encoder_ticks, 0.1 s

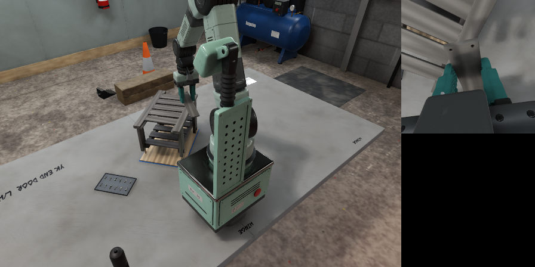R joints 16 16 4 124 -1 42 4, 359 -110 1035, -2 1 -100, -27 -96 0, 37. Camera -491 473 1644, 63 -48 -61, -62 -79 -2
2233,2228,2093,3459,2036,2521,2090,37

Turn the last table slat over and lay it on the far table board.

2211,2246,2119,3428,2019,2578,2048,0
